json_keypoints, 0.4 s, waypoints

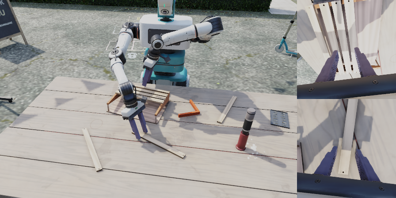R 671 -52 21, 15 31 -94, 89 -45 0, 50. L 389 -73 170, -6 -23 -97, 98 -21 -1, 44. Base. Camera 1597 128 875, -82 -13 -56, -16 99 0
{"right": {"points": [652.2, -88.8, 133.6, 639.3, -36.0, 21.0, 702.2, -67.4, 21.0]}, "left": {"points": [396.3, -45.3, 286.0, 420.7, -80.2, 169.3, 358.1, -66.7, 169.8]}, "base": [0.0, 0.0, 0.000]}

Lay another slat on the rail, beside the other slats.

{"right": {"points": [652.4, -87.8, 121.3, 639.1, -36.0, 8.2, 702.3, -66.8, 8.6]}}
